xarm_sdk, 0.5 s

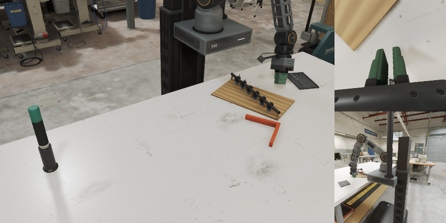R 494 88 40, 31 -24 -92, -91 21 -36, 12. Base. Camera 1317 -970 732, -71 41 -57, 50 86 -1
arm.set_servo_cartesian([494.4, 88.2, 39.8, -158.5, -9.0, -106.6])
arm.set_gripper_position(109)
base.move(0.0, 0.0, 0.0)

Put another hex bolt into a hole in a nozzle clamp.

arm.set_servo_cartesian([482.8, 196.9, 41.7, -170.6, 20.9, -105.9])
